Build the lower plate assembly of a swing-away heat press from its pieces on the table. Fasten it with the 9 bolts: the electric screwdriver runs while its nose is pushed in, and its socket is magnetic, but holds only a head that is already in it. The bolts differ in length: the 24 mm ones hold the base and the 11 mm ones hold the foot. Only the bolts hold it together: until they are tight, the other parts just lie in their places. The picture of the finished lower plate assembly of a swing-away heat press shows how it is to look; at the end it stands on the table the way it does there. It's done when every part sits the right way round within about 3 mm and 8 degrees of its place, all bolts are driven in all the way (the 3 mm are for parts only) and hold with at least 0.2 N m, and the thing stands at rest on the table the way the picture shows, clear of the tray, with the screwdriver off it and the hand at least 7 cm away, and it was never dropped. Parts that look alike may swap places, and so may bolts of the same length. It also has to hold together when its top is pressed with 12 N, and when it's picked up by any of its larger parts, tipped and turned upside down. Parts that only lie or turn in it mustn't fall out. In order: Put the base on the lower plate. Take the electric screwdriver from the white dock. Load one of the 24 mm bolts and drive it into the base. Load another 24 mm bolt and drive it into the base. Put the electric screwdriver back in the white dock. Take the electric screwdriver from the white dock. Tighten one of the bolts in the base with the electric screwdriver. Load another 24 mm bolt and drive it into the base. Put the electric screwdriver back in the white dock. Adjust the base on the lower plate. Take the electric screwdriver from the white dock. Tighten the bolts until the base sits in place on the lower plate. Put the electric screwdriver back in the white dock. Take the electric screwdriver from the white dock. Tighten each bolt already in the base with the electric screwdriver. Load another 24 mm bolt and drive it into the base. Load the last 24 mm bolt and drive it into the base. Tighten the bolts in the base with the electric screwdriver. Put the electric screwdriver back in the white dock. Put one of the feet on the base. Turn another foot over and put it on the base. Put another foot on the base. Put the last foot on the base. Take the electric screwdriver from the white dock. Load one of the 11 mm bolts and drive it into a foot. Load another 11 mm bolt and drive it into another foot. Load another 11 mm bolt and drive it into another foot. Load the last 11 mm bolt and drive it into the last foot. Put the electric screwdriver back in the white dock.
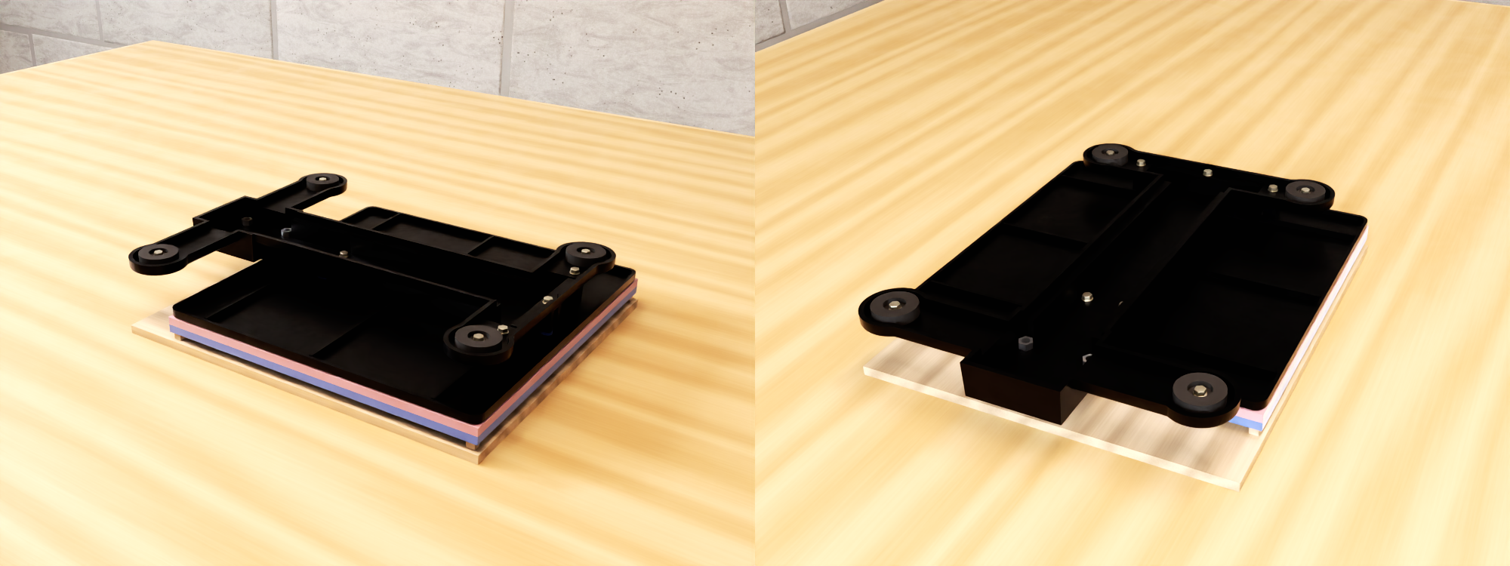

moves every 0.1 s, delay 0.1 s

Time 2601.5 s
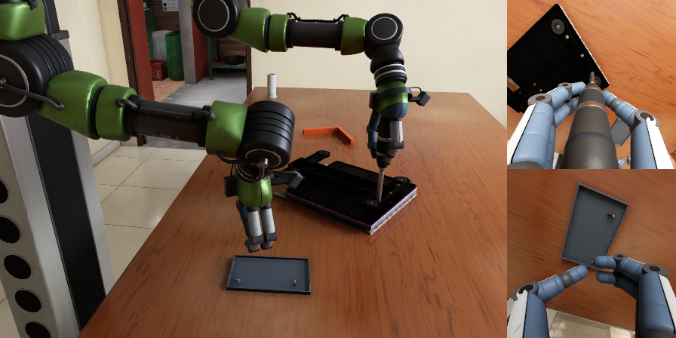C525 R496607406500600500533500405010t500486629i512513630m488513631e418530396 L564587455499600500516501401019t500521645i512483646m488486645e479519494

hold
hold
hold
hold
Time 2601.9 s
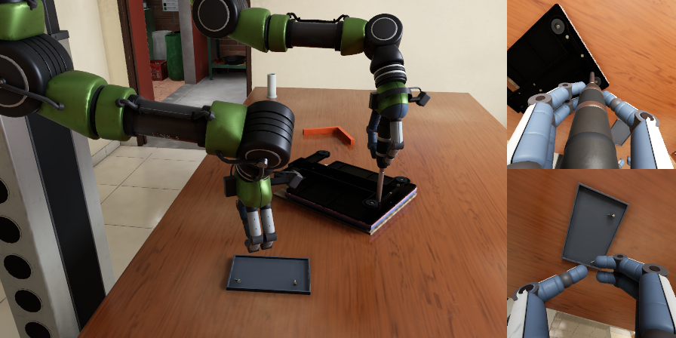C525 R496607406500600500533500405010t500486629i512513630m488513631e418530396 L564588455499600500515501401019t500521645i512483646m488486645e479519494

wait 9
L498501501
L498499501
L498494501
L498489500
L499481500
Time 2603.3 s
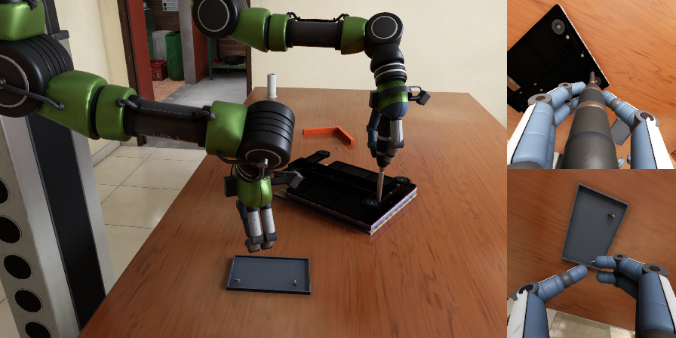C525 R496607405500600500533500405010t500486629i512513630m488513631e418530396 L564587455499600500516501401019t500521645i512484646m488486645e479520494

L499473500
L498474500
L498480500
L499487500
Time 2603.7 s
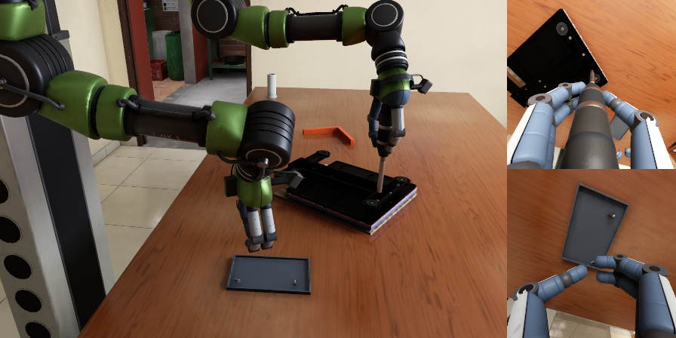C525 R496607406500600500533500405010t500486629i512513630m488513631e418530396 L564580455499600500516501401019t500521645i512483646m488486645e478520494

hold
hold
hold
hold
